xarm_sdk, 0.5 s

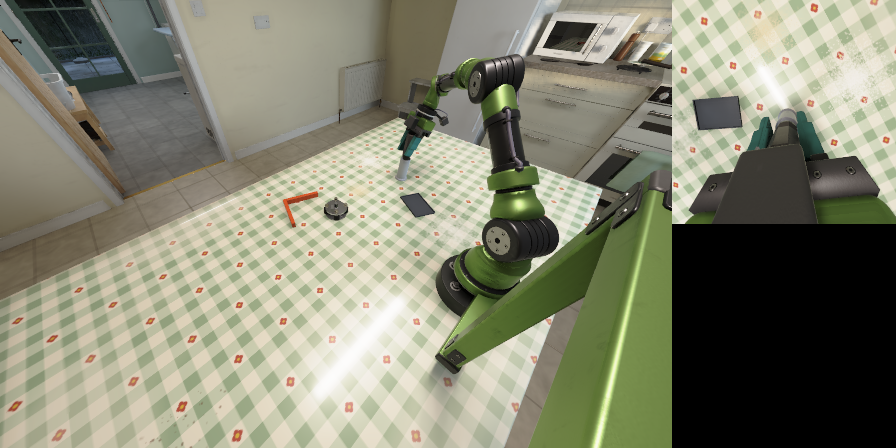R 427 -281 128, 14 32 -94, 93 -37 1, 36. Camera 38 445 547, 50 -47 -73, -69 -73 0
arm.set_servo_cartesian([426.5, -280.7, 128.3, 179.5, -20.2, 68.3])
arm.set_gripper_position(327)

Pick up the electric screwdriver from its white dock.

arm.set_servo_cartesian([425.6, -279.9, 180.9, 179.9, -20.1, 68.1])
arm.set_gripper_position(237)
